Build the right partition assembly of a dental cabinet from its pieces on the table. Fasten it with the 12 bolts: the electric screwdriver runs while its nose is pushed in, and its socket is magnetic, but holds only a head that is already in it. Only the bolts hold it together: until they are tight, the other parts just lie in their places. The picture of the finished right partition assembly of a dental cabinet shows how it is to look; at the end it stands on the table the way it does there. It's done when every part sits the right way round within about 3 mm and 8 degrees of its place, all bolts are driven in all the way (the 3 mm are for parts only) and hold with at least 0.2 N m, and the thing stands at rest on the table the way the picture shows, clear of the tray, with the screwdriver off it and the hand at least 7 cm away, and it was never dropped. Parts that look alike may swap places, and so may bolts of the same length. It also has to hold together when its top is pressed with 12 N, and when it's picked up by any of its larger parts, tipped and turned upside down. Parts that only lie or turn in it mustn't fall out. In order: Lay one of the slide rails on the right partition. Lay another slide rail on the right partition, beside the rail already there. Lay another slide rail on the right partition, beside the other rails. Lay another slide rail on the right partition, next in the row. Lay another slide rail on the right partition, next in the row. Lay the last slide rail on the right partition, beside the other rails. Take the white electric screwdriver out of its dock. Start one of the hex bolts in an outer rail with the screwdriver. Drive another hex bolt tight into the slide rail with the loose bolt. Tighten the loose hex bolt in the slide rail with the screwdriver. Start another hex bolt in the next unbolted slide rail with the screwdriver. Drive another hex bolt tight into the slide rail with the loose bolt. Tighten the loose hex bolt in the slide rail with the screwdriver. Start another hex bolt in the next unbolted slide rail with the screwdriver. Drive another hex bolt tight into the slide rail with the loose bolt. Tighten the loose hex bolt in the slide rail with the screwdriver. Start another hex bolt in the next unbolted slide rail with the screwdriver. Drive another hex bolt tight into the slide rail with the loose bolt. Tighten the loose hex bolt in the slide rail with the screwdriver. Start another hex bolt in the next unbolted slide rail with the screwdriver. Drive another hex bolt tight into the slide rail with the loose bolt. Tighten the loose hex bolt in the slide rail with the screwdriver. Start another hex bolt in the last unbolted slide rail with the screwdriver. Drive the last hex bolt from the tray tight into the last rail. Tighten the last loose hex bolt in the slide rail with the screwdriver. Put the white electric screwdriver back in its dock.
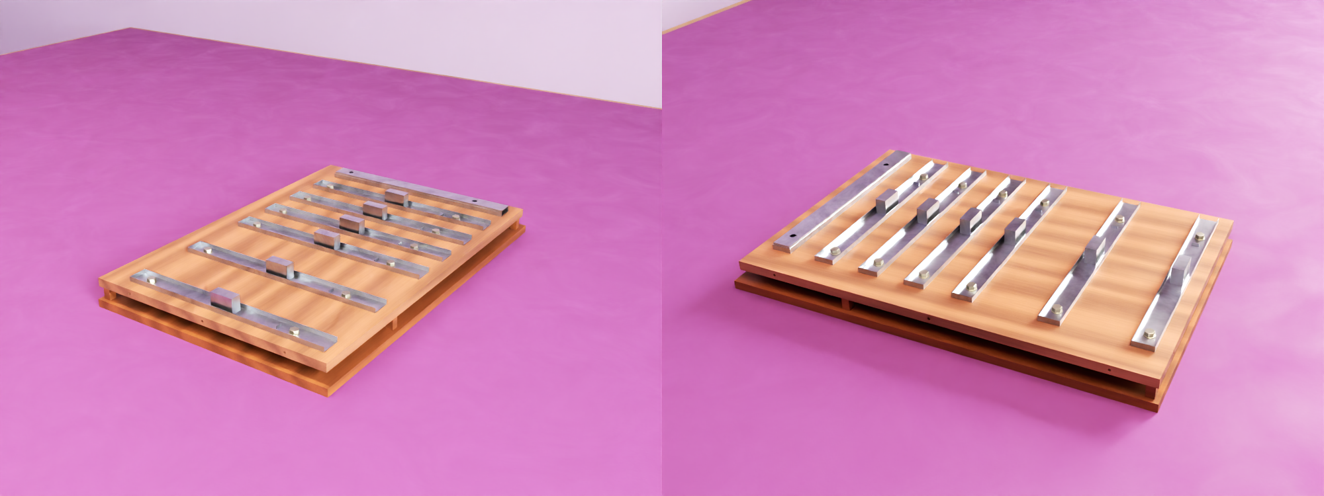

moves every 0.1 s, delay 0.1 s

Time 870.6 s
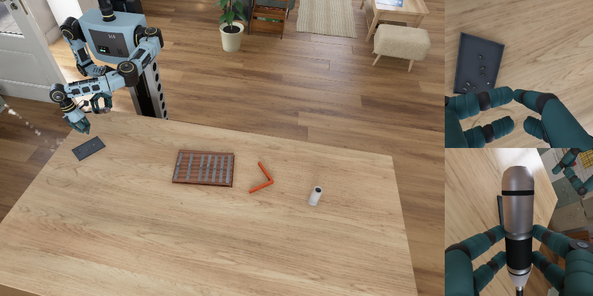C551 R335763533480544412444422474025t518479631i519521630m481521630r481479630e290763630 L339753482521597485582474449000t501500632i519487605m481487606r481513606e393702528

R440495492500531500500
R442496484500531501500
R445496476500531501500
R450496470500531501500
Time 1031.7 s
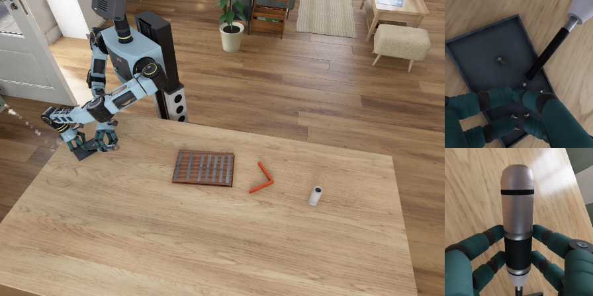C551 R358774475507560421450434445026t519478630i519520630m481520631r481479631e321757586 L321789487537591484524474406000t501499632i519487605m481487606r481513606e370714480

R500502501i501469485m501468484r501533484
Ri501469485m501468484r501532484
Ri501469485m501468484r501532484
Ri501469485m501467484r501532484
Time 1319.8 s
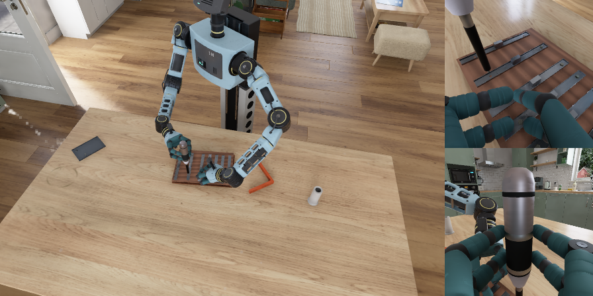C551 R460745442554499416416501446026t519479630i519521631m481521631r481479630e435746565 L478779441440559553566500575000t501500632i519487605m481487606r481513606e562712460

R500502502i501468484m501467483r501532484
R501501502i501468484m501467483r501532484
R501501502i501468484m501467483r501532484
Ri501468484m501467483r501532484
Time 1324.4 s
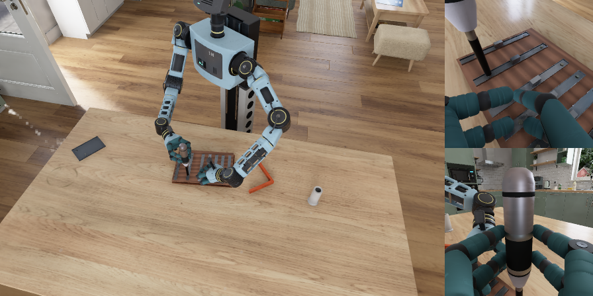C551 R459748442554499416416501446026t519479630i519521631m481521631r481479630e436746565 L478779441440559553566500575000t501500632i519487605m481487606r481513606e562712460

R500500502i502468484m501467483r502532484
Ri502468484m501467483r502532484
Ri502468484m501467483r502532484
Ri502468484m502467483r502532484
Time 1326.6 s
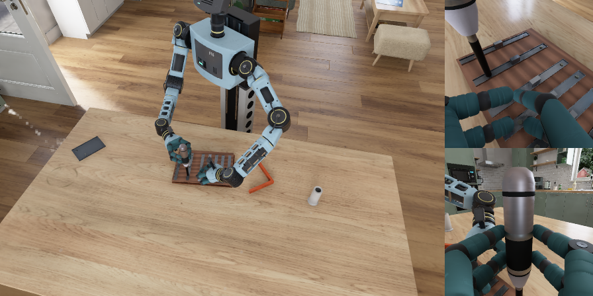C551 R459750442554499416416501446026t519479630i519521631m481521631r481479630e437746564 L478779442440559553566500575000t501500632i519487605m481487606r481513606e562712460

Rt499520492i502468484m502467483r502532484
Ri502468484m502467483r502532484
Ri502468484m502467483r502532484
Ri502468484m502467483r502532484
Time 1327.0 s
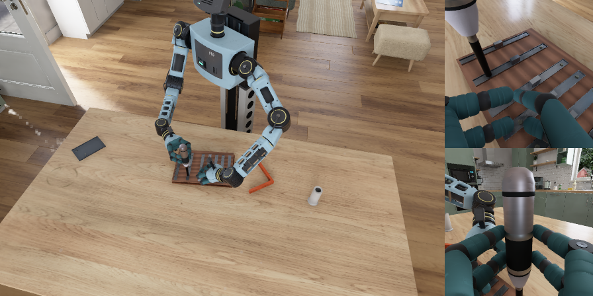C551 R459750442554499416416501446026t518479630i519521631m481521631r481479630e437746564 L478779442440559553566500575000t501500632i519487605m481487606r481513606e562712460

Ri502468484m502467483r502532484
Ri502468484m501467483r501532484
Ri501468484m501467483r501532484
Ri501468484m501467483r501532484
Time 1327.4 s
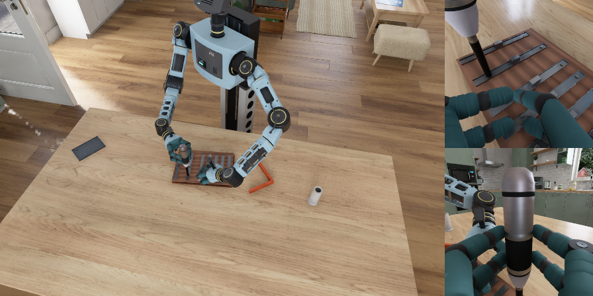C551 R459750442554499416416501446026t518479630i519521631m481521631r481479630e437746564 L478779442440559553566500575000t501500632i519487605m481487606r481513606e562712460

Ri501468484m501467483r501532484
Ri501468484m501467483r501532484
Ri501468484m501467483r501532484
Ri501468484m501467483r501532484
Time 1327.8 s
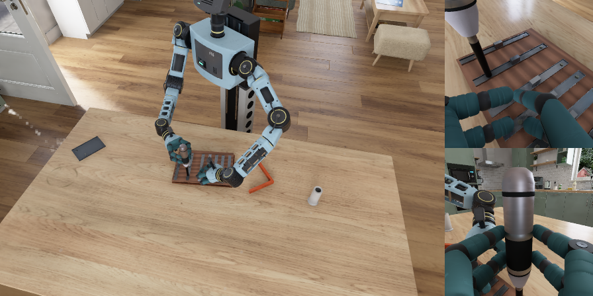C551 R459750442554499416416501446026t518479630i519521631m481521631r481479630e437746564 L478779442440559553566500575000t501500632i519487605m481487606r481513606e562712460

Ri501468484m501467483r501532484
R500499502i501468484m501467483r501532484
R500498501i501468484m501467483r501532484
R500498501i501468484m501467483r501532484
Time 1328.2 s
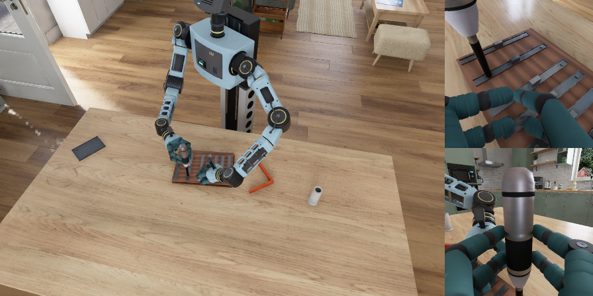C551 R459750442554499416416501446026t518479630i519521631m481521631r481479630e437746564 L478779442440559553566500575000t501500632i519487605m481487606r481513606e562712460

Ri501468484m501467483r501532484
Ri501468484m501467483r501532484
R500499502i501468484m501467483r501532484
Ri501468484m501467483r501532484
Ri501468484m501467483r501532484
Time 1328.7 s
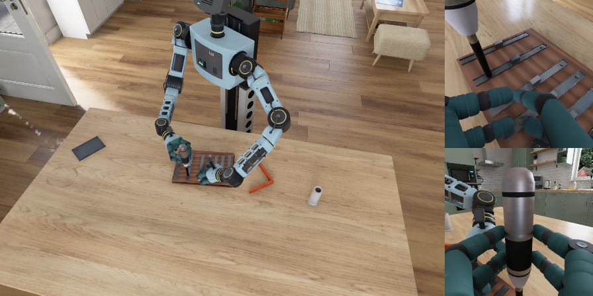C551 R459749442554499416416501446026t518479630i519521631m481521631r481479630e437746564 L478779441440559553566500575000t501500632i519487605m481487606r481513606e562712460

Ri501468484m501467483r501532484
Ri501468484m501467483r501532484
Ri501468484m501467483r501532484
Ri501468484m501467483r501532484
Ri501468484m501467483r501532484
Rt500520492i501468484m501467483r501532484
Ri501468484m501467483r501532484
Ri501468484m501467483r501532484
Ri501468484m501467483r501532484
Ri501468484m501467483r501532484
Ri501468484m501467483r501532484
Ri501468484m501467483r501532484
Ri501468484m501467483r501532484
Ri501468484m501467483r501532484
Ri501468484m501467483r501532484
Ri501468484m501467483r501532484
Ri501468484m501467483r501532484
Ri501468484m501467483r501532484
Ri501468484m501467483r501532484
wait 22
Rt501520492
hold
hold
hold
hold
hold
hold
hold
R500501502
R500502502
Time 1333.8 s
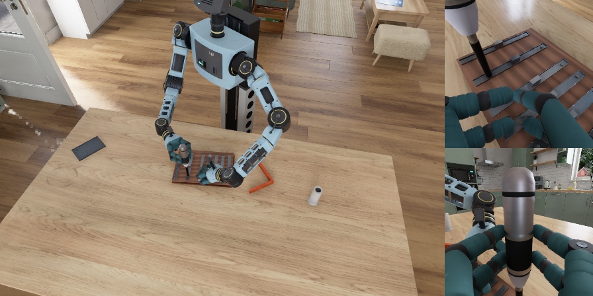C551 R459749442554499416416501446026t519479630i519521631m481521631r481479630e437746564 L478779441440559553566500575000t501500632i519487605m481487606r481513606e562712460

R500503502
R500503501
R500503501
hold
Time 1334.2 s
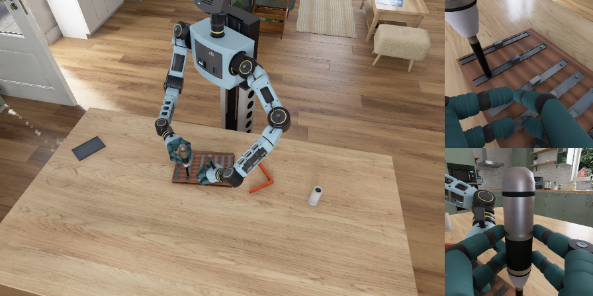C551 R459750442554499416416501446026t519479630i519521631m481521631r481479630e437746564 L478779442440559553566500575000t501500632i519487605m481487606r481513606e562712460

R500503501
hold
hold
R500503502t499520492
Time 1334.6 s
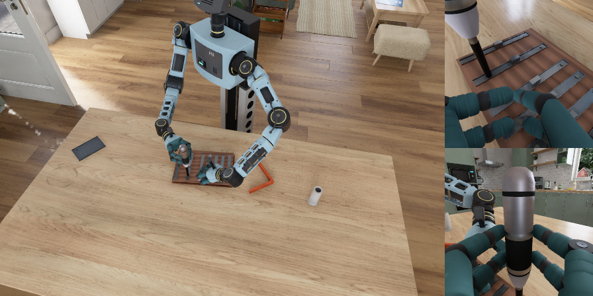C551 R459750442554499416416501446026t519479630i519521631m481521631r481479630e437746564 L478779442440559553566500575000t501500632i519487605m481487606r481513606e562712460

hold
hold
hold
R500503501
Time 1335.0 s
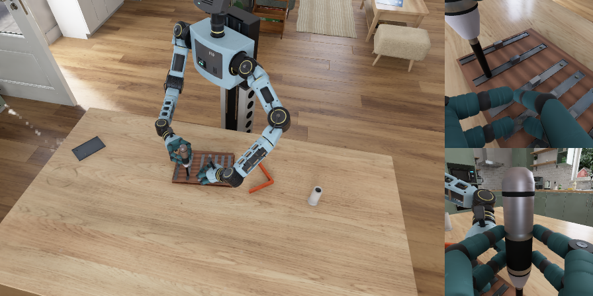C551 R459751442554499416416501446026t518479630i519521631m481521631r481479630e438746564 L478779442440559553566500575000t501500632i519487605m481487606r481513606e562712460

hold
hold
hold
R499503501
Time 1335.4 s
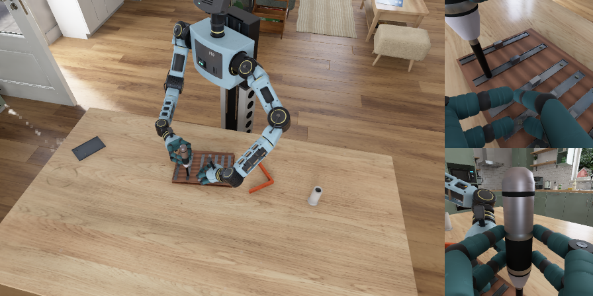C551 R460751442554499416416501446026t518479630i519521631m481521631r481479630e438746564 L478779442440559553566500575000t501500632i519487605m481487606r481513606e562712460

hold
R499503501i500466483r500531485
Rt500519493m500465482
hold
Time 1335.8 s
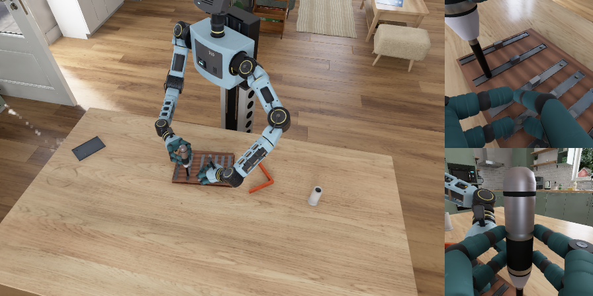C551 R459751442554499416416501446026t518480629i519522631m481522631r481480630e438746564 L478779442440559553566500575000t501500632i519487605m481487606r481513606e562712460

hold
R500504501
hold
hold
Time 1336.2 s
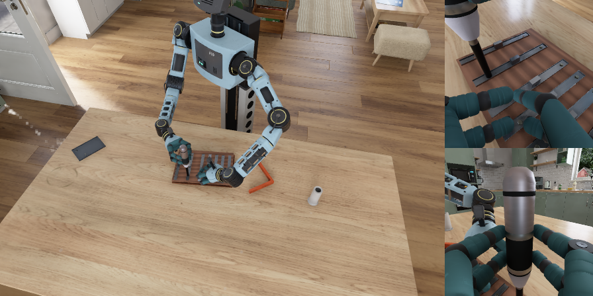C551 R460751442554499416416501446026t519480630i519522631m481521631r481479630e438746564 L478779442440559553566500575000t501500632i519487605m481487606r481513606e562712460

hold
R499503501
hold
hold
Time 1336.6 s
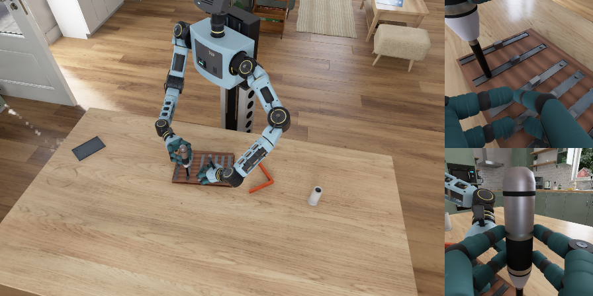C551 R460751442554499416416501446026t519480630i519522631m481521631r481479630e438746564 L478779442440559553566500575000t501500632i519487605m481487606r481513606e562712460

hold
hold
hold
Re497499500
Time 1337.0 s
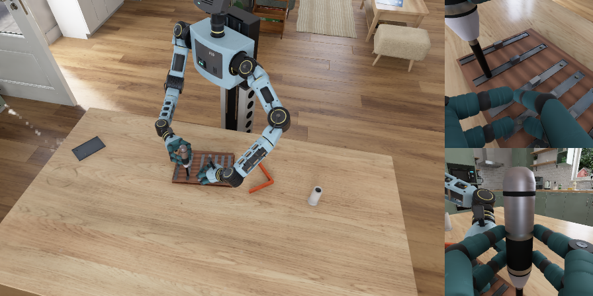C551 R459751442554499416416501446026t519480630i519522631m481521631r481479630e438746564 L478779442440559553566500575000t501500632i519487605m481487606r481513606e562712460

hold
hold
hold
hold
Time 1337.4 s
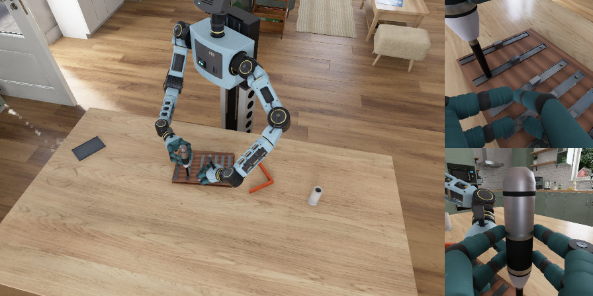C551 R459751442554499416416501446026t519480630i519522631m481521631r481479630e437745564 L478779442440559553566500575000t501500632i519487605m481487606r481513606e562712460

hold
R500501502
R500500502500500501500
R503498504498500503500
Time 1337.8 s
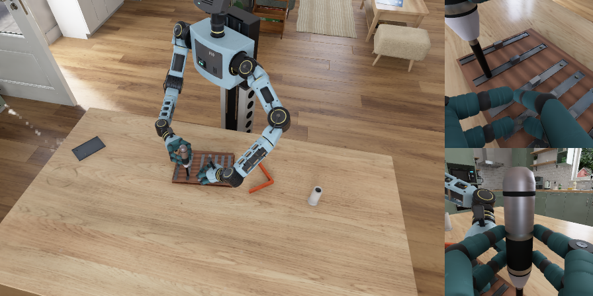C551 R460751442554499416416501446026t519480630i519522631m481521631r481479630e437745564 L478779442440559553566500575000t501500632i519487605m481487606r481513606e562712460

R506497507496500505500
R510499510493500509500
R513500513491500511500i500466482r500531485
R515502514490500513500
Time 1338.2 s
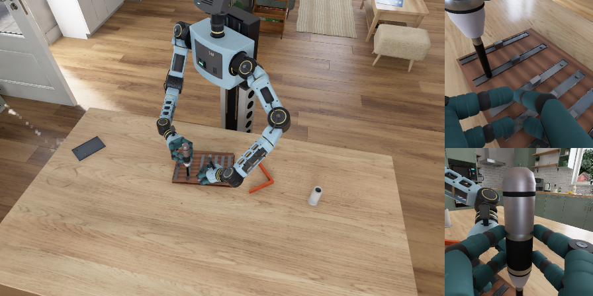C551 R462750444554498416416493446026t519480630i519522631m481521631r481479630e437747566 L478779442440559553566500575000t501500632i519487605m481487606r481513606e562712460

R516503515489500514500e504509513
R517505515489500514500e501508512
R517506515488500514500
R516506514489500513500
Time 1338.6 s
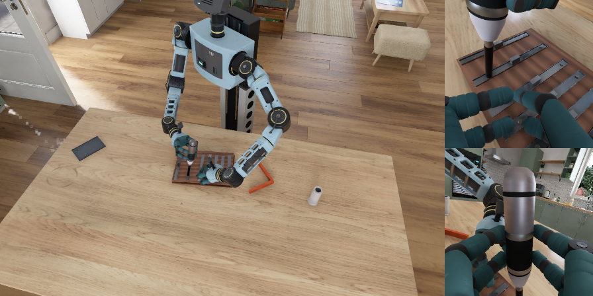C551 R467751448554496416419474448026t519480630i519522631m481521631r481479630e438750570 L478779442440559553566500575000t501500632i519487605m481487606r481513606e562712460

R513504512491500511500
R510499509494500508500i500467483
R506492507
R505485506m500466482
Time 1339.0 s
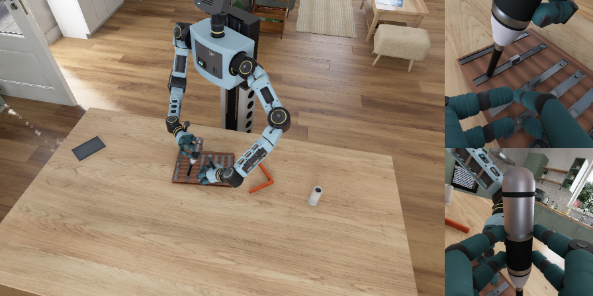C551 R472752452555495416423459452026t518479630i519521631m481521631r481479630e440753574 L478779441440559553566500575000t501500632i519487605m481487606r481513606e562712460

R505481506
R504485505
hold
R501495502
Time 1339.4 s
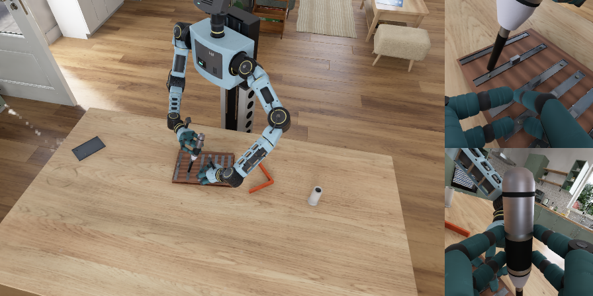C551 R473748453555495417423458452026t518479630i519521631m481521631r481479630e438753575 L478779442440559553566500575000t501500632i519487605m481487606r481513606e562712460

hold
hold
hold
hold
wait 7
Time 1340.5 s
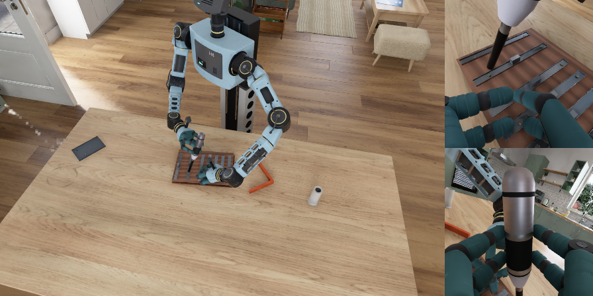C551 R473747453555495417423458452026t518479630i519521631m481521631r481479630e438753575 L478779441440559553566500575000t501500632i519487605m481487606r481513606e562712460

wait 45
Ri499467483
Ri499467483m499466482r499532485
Ri499467483m499466482r499532485
Ri499467483m499466482r499532485
Ri499467483m499466482r499532485
Ri499467483m499466482r499532485
Rm499466482
Ri499468483m499466482
Ri499468483m499466482
Ri499468483m499466482
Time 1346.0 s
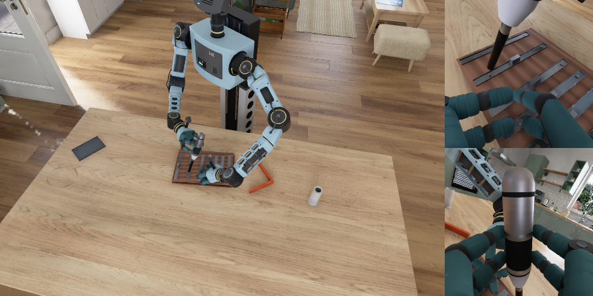C551 R473747453555495417423458452026t518479630i519521631m481521631r481479631e438753575 L478779441440559553566500575000t501500632i519487605m481487606r481513606e562712460

Rm499467482r499532484
Rm499467482r499532484
Rm499467482r499532484
Rm499467482r499533484
Ri499468484m499467483
Ri499468484m499467483
Rm499467482r499533484
Rm499467482r499533484
Ri499468484m499467483r499533484
R500497502i499468484m499467483r499533484 L500494502
R500494502i499468484m499467483r499533484 L500489502
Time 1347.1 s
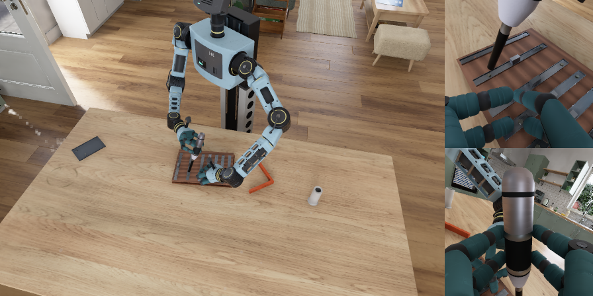C551 R473747453555495417423458452026t518479630i519521631m481520631r481479631e438753575 L478779441440559553566500575000t501500632i519487605m481487606r481513606e562712460

R498492503501499498500i499468484m499467483r499533484e491497498 L500482503500499500500
R496491505503497497500i499468484m499467483r499533484 L500475505
R493491509504496495500i499468484m499467483r499533484 L501463510500497500500
R492490513506494494500i499468484m499467483r499533484 L501451516500495500500
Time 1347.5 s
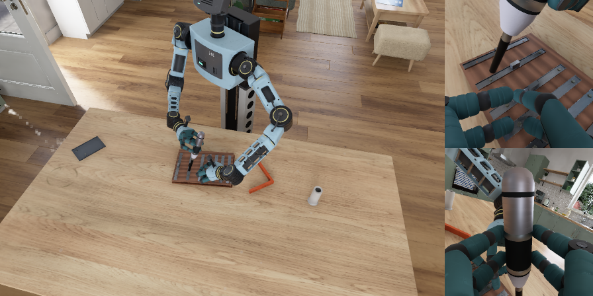C551 R473745454556495417423460450026t518479630i519521631m481520631r481479631e435752575 L478774442439560553566500576000t501500632i519487605m481487606r481513606e564709461

R491490518507493493500i499468484m499467483r499533484 L502443526500492500500
R490490523508492492500i499468484m499467483r499533484 L503442536500491501500
R489491527509492491500i499468484m499467483r499532484 L503454548501489501500
R489491529509492491500i499468484m499467483r499532484 L503470558501488500500
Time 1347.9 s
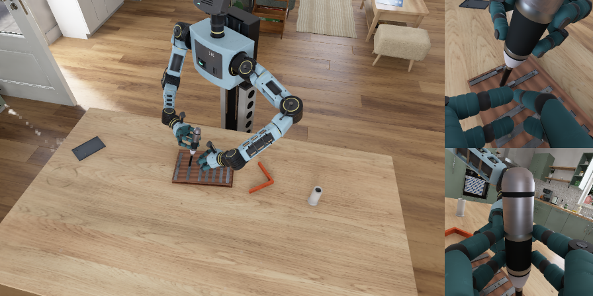C551 R470743458561497421424470442026t518479630i519521631m481520631r481479631e429751578 L478757448435560547559501581000t501500632i519487605m481487606r481513606e575699465

R489492529509492491500i499468484m499467483r499533484 L502495562501487500500
R489494527509491491500i499468484m499467483r499533484 L503518559501487501500
R489495523509492491500i499468484m499467483r499533484 L503539550501489501500
R490496518509492491500i499468484m499467483r499533484 L503550539501490500500
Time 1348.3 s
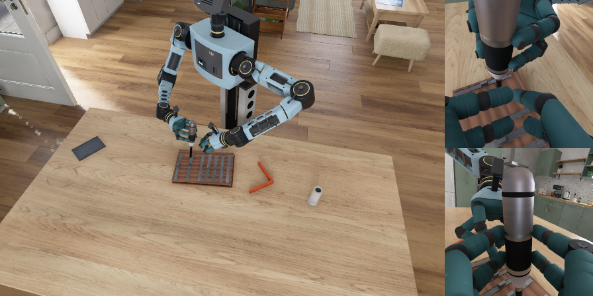C551 R466740468568499427428485433026t518479630i519521631m481520631r481479631e423751583 L479753467429560537547501588000t501500632i519487605m481487606r481513606e584687473

R491497512507494493500i499468484m499467483r499533484 L502550528501492500500
R493498508505495494500i499468484m499467483r499533484 L502544519500494500500
R496499505503497496500i499468484m499467483r499533484 L502529512
R498499503i499468484m499467483r499533484 L502515507499498499500
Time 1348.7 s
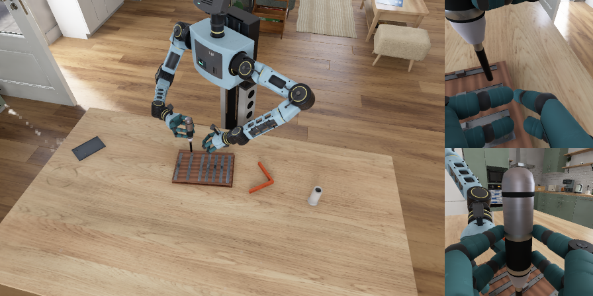C551 R463740472573499432432497427026t518479630i519521631m481521631r481479631e420750585 L479769477425559531538500593000t501500632i519487605m481487606r481513606e582691471

Ri499468484m499467483r499533484
Ri499468484m499467483r499533484
Ri499468484m499467483r499533484
Ri499468484m499467483r499533484
